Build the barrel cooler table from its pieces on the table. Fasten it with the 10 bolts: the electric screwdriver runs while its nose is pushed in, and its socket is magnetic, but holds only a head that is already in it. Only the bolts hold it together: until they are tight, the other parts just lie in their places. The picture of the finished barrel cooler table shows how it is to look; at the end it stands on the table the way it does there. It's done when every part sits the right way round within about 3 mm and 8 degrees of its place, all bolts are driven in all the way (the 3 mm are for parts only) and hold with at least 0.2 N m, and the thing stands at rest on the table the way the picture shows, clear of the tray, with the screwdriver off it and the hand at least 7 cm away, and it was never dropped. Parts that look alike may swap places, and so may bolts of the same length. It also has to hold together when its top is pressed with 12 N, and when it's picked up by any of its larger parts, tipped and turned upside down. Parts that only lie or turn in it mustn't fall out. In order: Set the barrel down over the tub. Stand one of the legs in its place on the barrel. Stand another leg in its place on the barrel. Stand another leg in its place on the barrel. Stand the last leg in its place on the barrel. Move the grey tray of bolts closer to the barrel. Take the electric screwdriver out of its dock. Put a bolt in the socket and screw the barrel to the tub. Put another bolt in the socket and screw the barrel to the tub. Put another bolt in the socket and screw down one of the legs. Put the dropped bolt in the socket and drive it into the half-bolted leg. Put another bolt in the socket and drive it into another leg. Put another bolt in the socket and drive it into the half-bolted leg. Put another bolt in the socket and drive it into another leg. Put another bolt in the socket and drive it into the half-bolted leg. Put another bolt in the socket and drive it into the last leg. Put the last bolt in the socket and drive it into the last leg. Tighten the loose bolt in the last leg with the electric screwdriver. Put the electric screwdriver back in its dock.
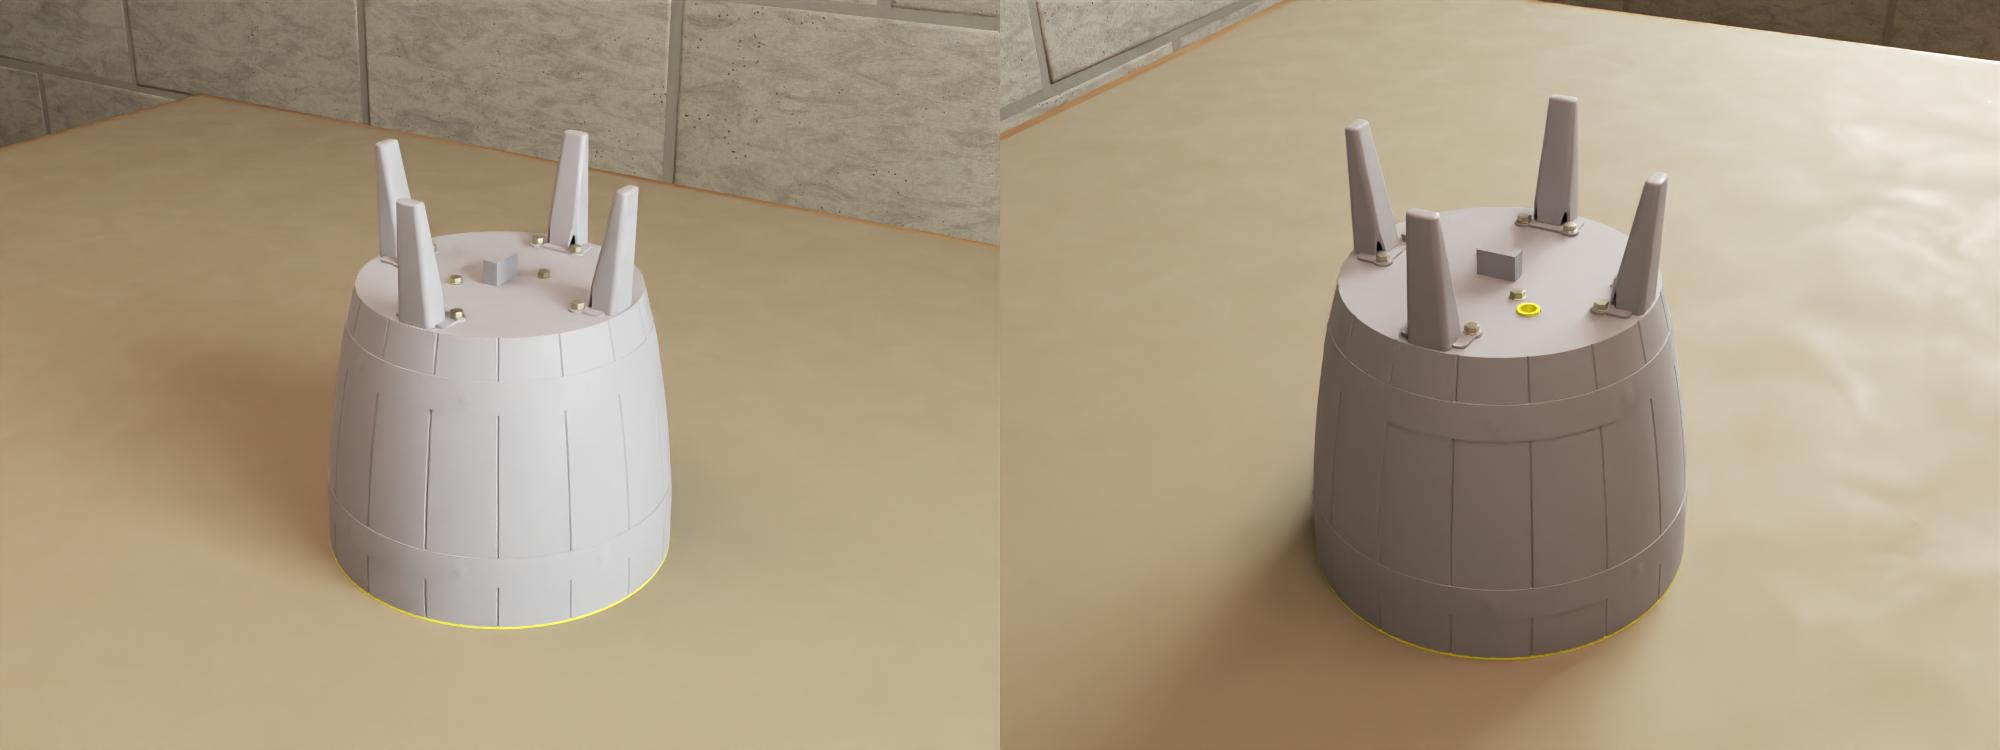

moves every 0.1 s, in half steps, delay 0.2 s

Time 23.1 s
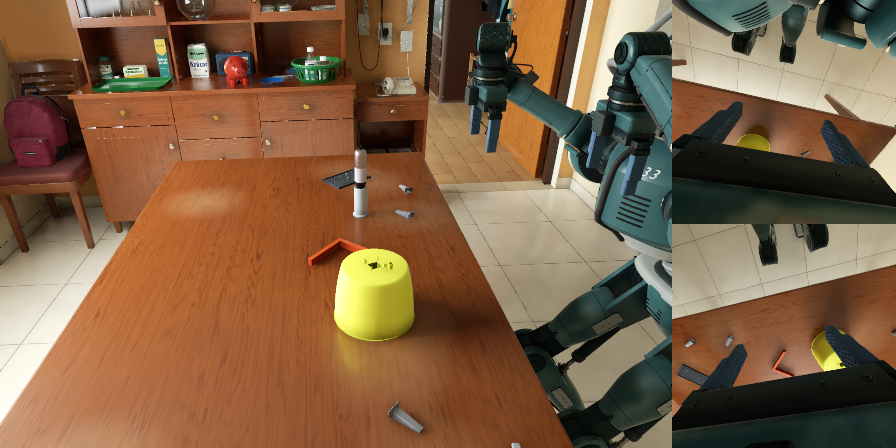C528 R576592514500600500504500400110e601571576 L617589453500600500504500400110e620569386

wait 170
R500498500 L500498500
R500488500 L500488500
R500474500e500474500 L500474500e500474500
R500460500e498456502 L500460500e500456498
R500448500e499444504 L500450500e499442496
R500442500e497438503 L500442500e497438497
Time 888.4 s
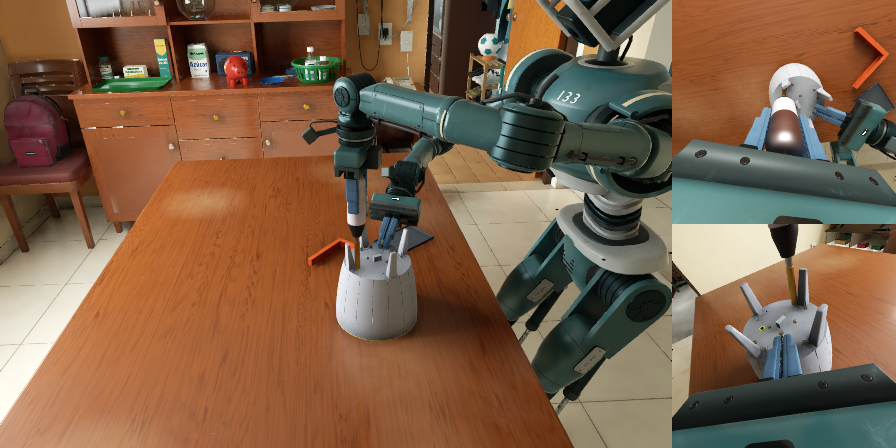C528 R519637479467541415407499536002e568616594 L504604461501600500535500594036e560553411

L500506500
L500508500
L500510498
hold
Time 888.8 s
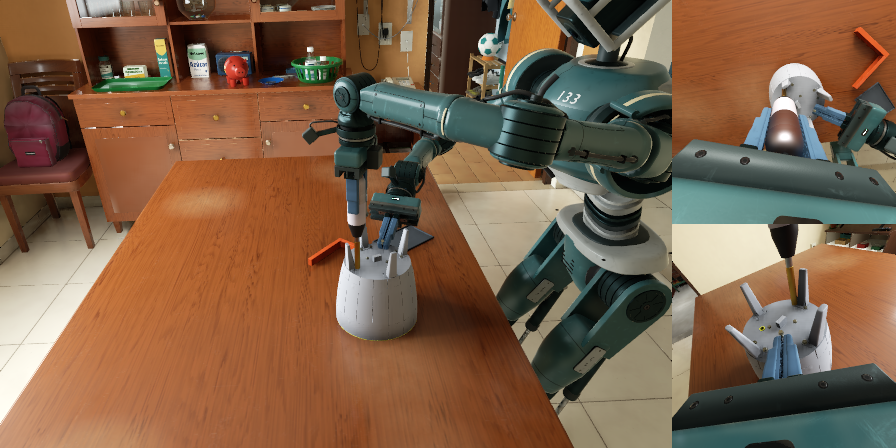C528 R519637479467541415407499536002e568617594 L504604461501600500535500594036e560553411

L500510498
hold
L500510500
hold
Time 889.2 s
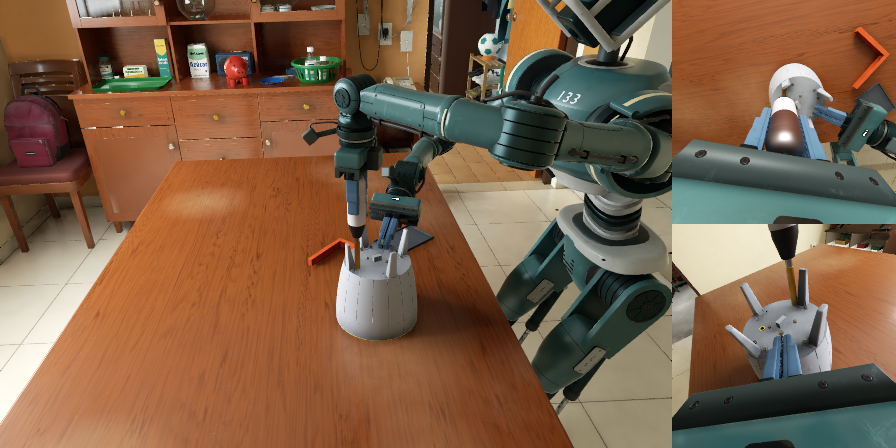C528 R519637479467541415407499536002e568617594 L504605461501600500535500594036e560553411

hold
hold
L500510498
hold
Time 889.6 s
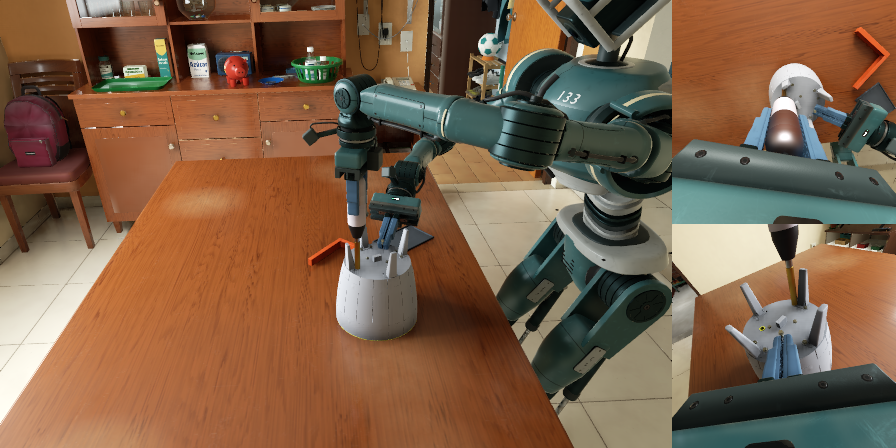C528 R519637479467541415407499536002e568617594 L504605461501600500535500594036e560553411

hold
hold
L500510500
hold
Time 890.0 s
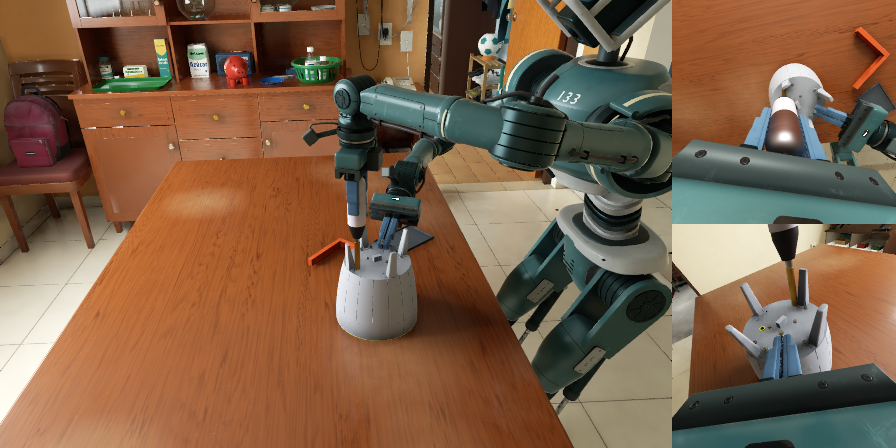C528 R519637479467541415407499536002e568617594 L504605461501600500535500594036e560553411

hold
hold
hold
hold
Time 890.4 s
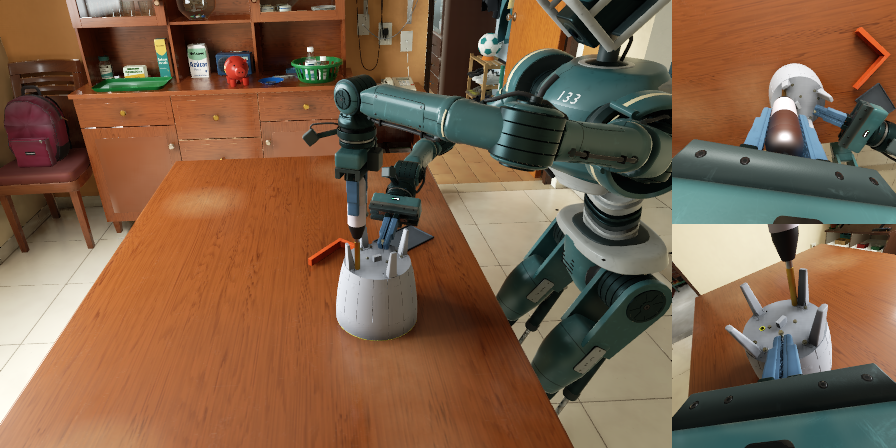C528 R519637479467541415407499536002e568617594 L504605461500600500534500594036e560553411

hold
L500506498
L500502498
L500500498
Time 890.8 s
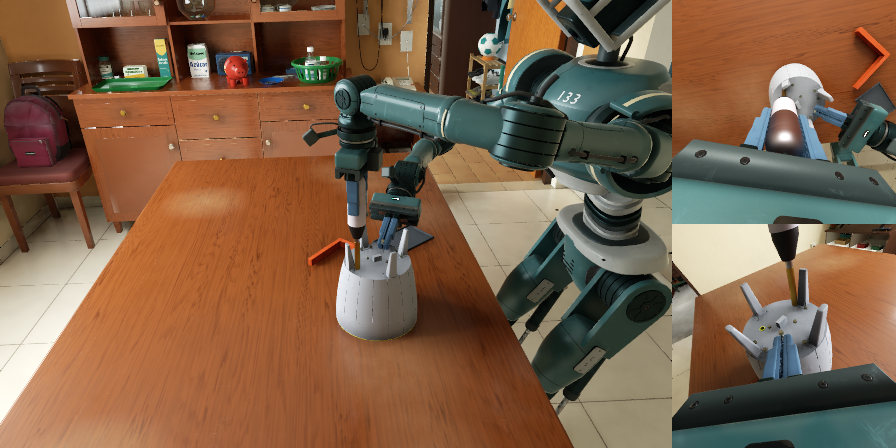C528 R519637479467541415407499536002e568617594 L504605461500600500535500594036e560553411

L500500498
hold
hold
hold
